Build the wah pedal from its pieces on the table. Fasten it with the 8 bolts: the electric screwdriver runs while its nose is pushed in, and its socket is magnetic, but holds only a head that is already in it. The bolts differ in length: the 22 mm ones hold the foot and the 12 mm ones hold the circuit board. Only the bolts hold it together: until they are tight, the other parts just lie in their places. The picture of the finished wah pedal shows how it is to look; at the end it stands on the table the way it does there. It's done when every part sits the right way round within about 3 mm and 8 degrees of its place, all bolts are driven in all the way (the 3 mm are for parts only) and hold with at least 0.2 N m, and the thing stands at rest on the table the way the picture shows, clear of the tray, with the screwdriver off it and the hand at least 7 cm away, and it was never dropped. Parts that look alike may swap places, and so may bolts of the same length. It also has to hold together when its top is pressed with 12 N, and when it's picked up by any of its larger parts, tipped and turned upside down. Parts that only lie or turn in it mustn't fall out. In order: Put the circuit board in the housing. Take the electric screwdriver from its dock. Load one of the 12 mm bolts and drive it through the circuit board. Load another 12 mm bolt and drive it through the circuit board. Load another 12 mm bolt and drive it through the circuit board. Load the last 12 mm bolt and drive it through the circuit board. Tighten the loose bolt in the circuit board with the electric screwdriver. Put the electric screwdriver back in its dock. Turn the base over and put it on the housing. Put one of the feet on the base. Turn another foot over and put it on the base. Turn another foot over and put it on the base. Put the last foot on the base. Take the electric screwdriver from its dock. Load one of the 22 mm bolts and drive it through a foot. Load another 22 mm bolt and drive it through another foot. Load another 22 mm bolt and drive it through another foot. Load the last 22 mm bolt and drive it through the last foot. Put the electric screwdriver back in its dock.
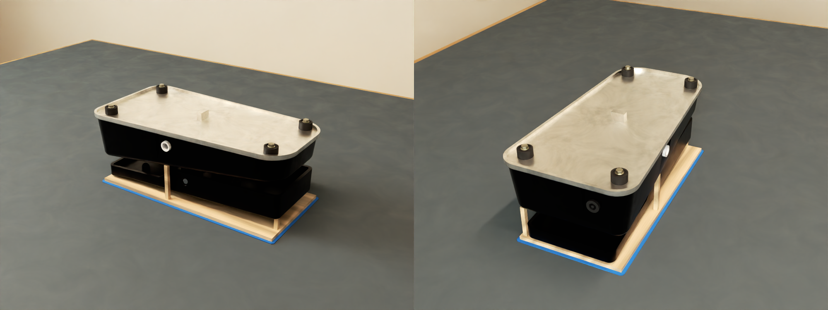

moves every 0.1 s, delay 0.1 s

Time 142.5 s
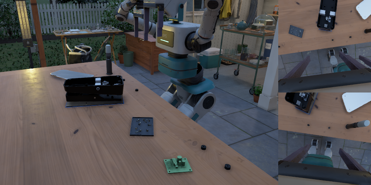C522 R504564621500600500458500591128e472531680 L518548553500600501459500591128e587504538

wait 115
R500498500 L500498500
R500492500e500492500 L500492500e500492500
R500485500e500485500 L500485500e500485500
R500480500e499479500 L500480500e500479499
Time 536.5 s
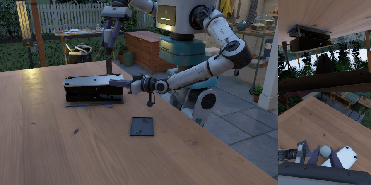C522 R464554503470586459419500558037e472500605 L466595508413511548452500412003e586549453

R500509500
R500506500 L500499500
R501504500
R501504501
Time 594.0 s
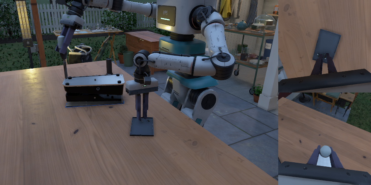C522 R408562519463586466432500574037e466512609 L503628477500600500407500463017e576562458

L500510501
L500507501
L500503501
L501501500
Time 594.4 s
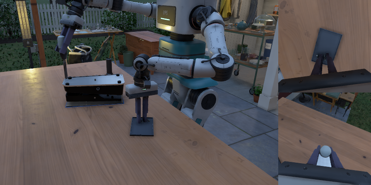C522 R408562519463586466432500574037e466512609 L503631477500600500407500463017e576563458

L501500500500500500483
hold
hold
hold
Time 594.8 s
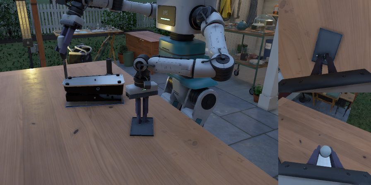C522 R408562519463586466432500574037e466512609 L503631477500600500407500463013e576563458

hold
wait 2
L500498500
L500496500
L500491500
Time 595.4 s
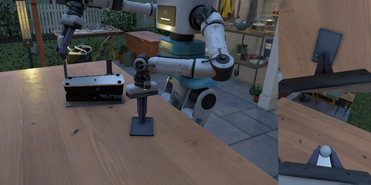C522 R408562519463586466432500574037e466512609 L503631477500600500407500463003e576563458

L500487500
L500486499
L501487500
L501491500
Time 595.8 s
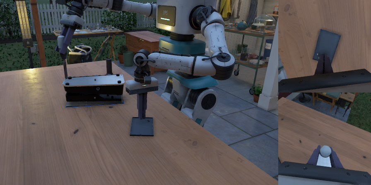C522 R408562519463586466432500574037e466512609 L503625477499600500407500463003e576561457

L501496500
hold
hold
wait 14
L498499501502500501500
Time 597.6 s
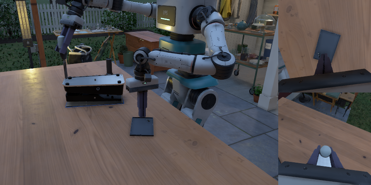C522 R408562519463586466432500574037e466512609 L503624477500600500407500463003e576561457

L495497503504500502500
R503498499500499500500 L491493507508500504500
R508498498500497500500 L486490513513499506500
R516496497500495500500 L481487518518499509500e505497499
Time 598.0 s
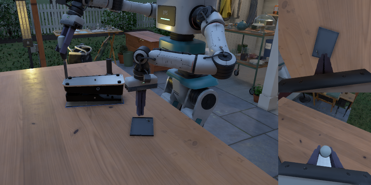C522 R409562518463586465431500572037e466512610 L499621480494599513407499462003e577560457

R525495495500493500500 L475483523522499511500
R533493493500491499500 L472479526526499513500
R540491491500489499500 L470477527528498514500
R545489490500488499500 L470477526528497514500
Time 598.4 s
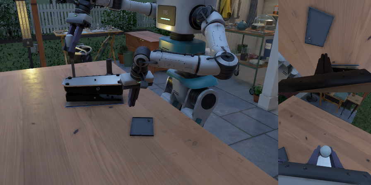C522 R421560515468586461423500564037e465510613 L489614489479588543408498461003e578561457

R550489488500488499500 L470477525527497513500
R552488487500489499500 L471478523527497514500
R551487486500490499500e505487496 L473480520528496514500
R548487486500491500500 L477481518527496513500
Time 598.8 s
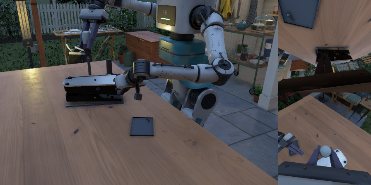C522 R442555510475586456414501550037e465507614 L476604500462558572411497455003e576568462

R543490486500492500500 L481482516525496512500
R538494487500493500500 L484485513522496511500
R535498488500494500500 L487487510520496510500
R525500492500497501500 L492491507514497507500
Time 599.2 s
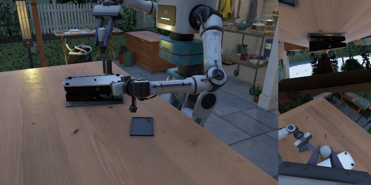C522 R460552504480586454408500540037e468503610 L468597506450521584414499449003e574579470

R512500496 L497496503506499503500
R502499500500499500500 L499499501501500501500
hold
hold
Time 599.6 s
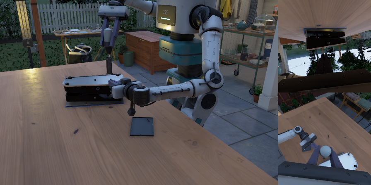C522 R465552502481586453407500538037e469502608 L467595507448510585415500448003e573583475

R500499500 L501500500
hold
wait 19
R501501500
R502504500
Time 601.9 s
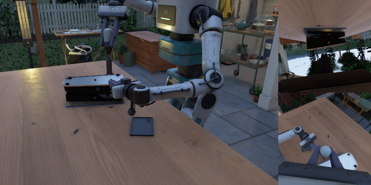C522 R465552502481586453407500538037e469502608 L467595507448511585415500448003e573583475

R503508501
R503510501
R502509501
R501506501 L500499500
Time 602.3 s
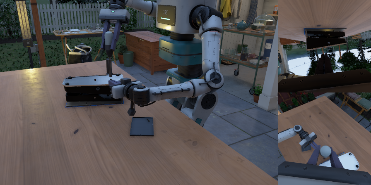C522 R466556502480586453407500538037e469503608 L467595507448511585415500448003e573583475

R501505501
R500505500
R500505500
R500506501
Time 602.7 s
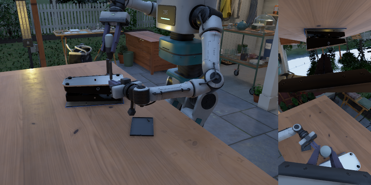C522 R466558502481586453407500538037e468504609 L467596507448511585415500448003e573583474

R500506501
R499505501
hold
hold
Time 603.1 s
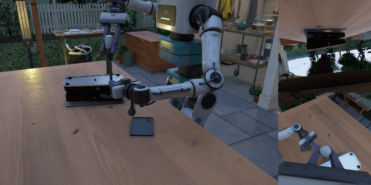C522 R466559502480586453407500538037e468505609 L467596507448512585415500448002e573583474

R500504501
R501504501
hold
R501504502
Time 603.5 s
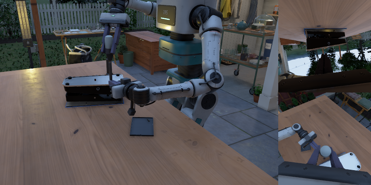C522 R466560502480586453407500538037e468505609 L467596507448511585415500448002e573583474

L499498500502500501500
R500505501 L499498501505500503500
R501505500 L499498501507500505500
R501505500 L500498501507500505500
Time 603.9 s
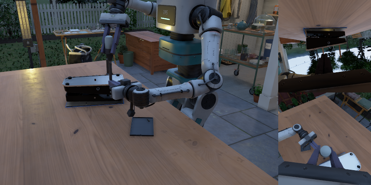C522 R466560503480586453407500538037e468505609 L467596508448507585414499448002e572583475

L500497501506499503500
R501504501
L500498501501500501500
R501504501
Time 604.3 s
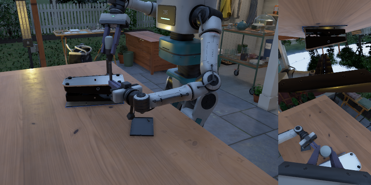C522 R466560502480586453407500538037e468505609 L467595508448500585415500448003e571585478

R501502501
R501498501
R500497501
hold
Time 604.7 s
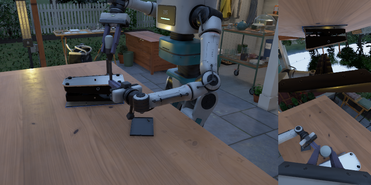C522 R466559503480586453407500538037e468505609 L467595508448500585415499448002e571585478

hold
R501501500
hold
hold
hold
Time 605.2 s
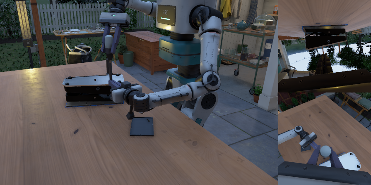C522 R466560503480586453407500538037e468505609 L467595508448500585415499448002e571586478

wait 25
L500499500500500500514
L499499500500500500512
hold
hold
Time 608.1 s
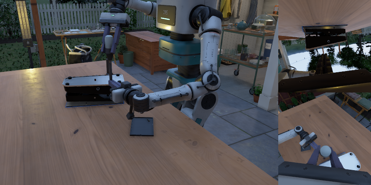C522 R466560503481586453407500538037e468505609 L466595508448500585415499448013e571585478

L501499500
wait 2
R500498500 L501500499
R500496500 L502500497
R500493500 L504501494
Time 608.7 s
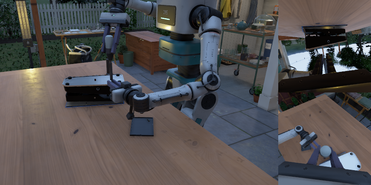C522 R466559503481586453407500538037e468505609 L467595508448500585415499448014e571585478

R500490501 L506503491499500499500
R502490506 L509505490495502498500
R505492512 L511507490491503496500
R509495520 L514509490487504494500
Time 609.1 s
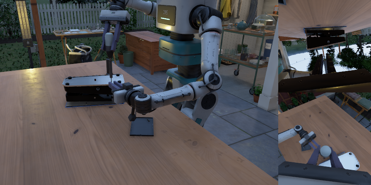C522 R466556504481586453407500538037e468503610 L469596504449503586414499449014e572584476

R511498526 L517512490483505493500
R511503531 L518514491479507492500
R511508532 L520515492477507491500
R509510529 L523516491475507490500
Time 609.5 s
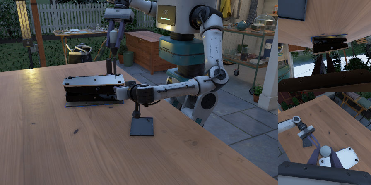C522 R471557516480586453407499538037e465502622 L477602499459534585410495458014e576575467

R507510522 L525518491474507490500
R504510513500500500500 L526518489474507491500
R502509506 L527518488475507491500
R500505502 L527517487475507491500
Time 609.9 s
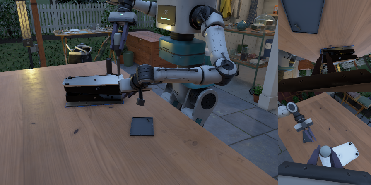C522 R474561524480586452407500538037e463503627 L487609496472565571406494468014e580567461

L528517487474506491500
L528518486474505492500
L527519485474505492500
L524519485476505493500
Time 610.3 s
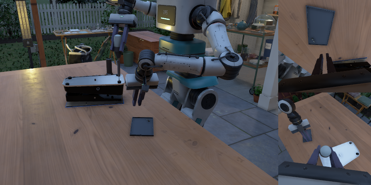C522 R474562524480586453407500538037e463504628 L499617490487590542402496478014e582560457

L520518486477504494500
L516516487480503494500
L512512489484502495500
L507506494491501497500
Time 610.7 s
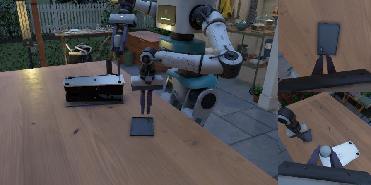C522 R474562524480586453407500538037e463504628 L508625484497600509401499485014e581560457

hold
L501500500499500500500
hold
hold
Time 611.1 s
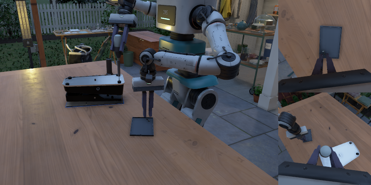C522 R474562524480586452407500538037e463504628 L509626482500600500401500486014e581561457

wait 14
R500500501
R500501502
R500501502
R500501502
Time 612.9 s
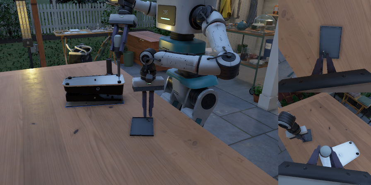C522 R474563525480586452407500538037e463504628 L509626482500600500401500486014e581561457

R500502501
R500503500
R500503498
R500504498
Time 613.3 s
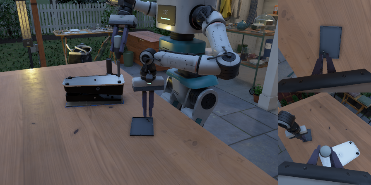C522 R473563525480586453407500538037e463505628 L509626482500600500401500486014e581561457

hold
R500503499
hold
hold
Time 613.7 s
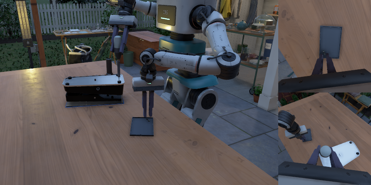C522 R473564524480586453407499538037e463505628 L509626482500600500401500486014e581561457

hold
R500501500
R500498500
R500497500
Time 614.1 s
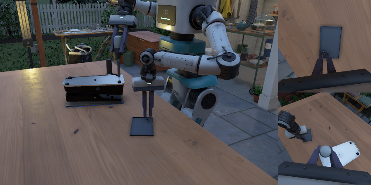C522 R474563524480586453407499538037e463505628 L509626482500600500401500486014e581561457

R501497500
R501498500
R500500500
R500502500
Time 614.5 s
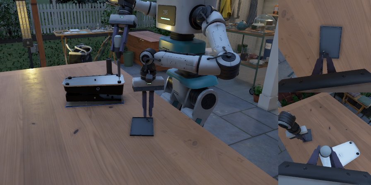C522 R474563524480586452407500538037e463504628 L509626482500600500401500486014e581561457

R500504500
R500504500
hold
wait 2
R500503500
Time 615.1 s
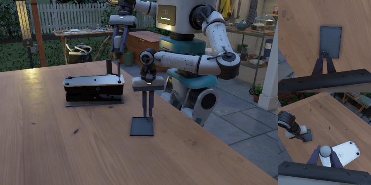C522 R474564524480586452407500538037e463505628 L510626482500600500401500486014e581561457

hold
R500502500
R500498500
R499497501
hold
R501499501
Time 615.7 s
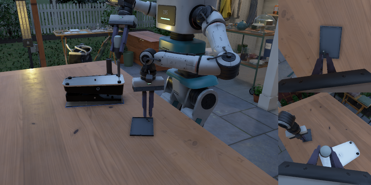C522 R473563524480586453407500538037e463505628 L509626482500600500401500486014e581561457

R501500501
R500502500
R500503499
R500503499
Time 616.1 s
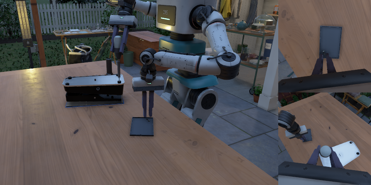C522 R474564525480586453407500538037e463505628 L509626482500600500401500486014e581561457

hold
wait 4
R501499500
R501500500
R501501500
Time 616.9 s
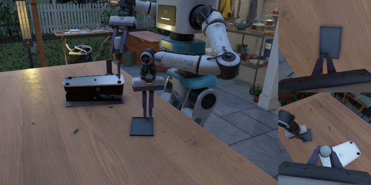C522 R474565524480586452407500538037e463505628 L509626482500600500401500486014e581561457

R501502500
R501502500
R500503501
R499503501
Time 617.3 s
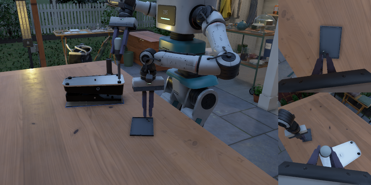C522 R474566524480586453407500538037e462506627 L509626482500600500401500486014e581561457

R500503501
R501503500
hold
hold
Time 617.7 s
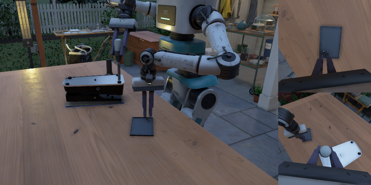C522 R474567524480586453407499538037e462507627 L509626482500600500401500486014e581561457

hold
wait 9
R500502500 L499502500
R499504500 L499504499
R499505500 L500507499
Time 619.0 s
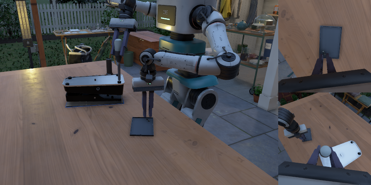C522 R474567524480586452407499538037e462506627 L509627482500600500401500486014e580561457

L500510499
R500504500 L500510499
L501508500
L501505500
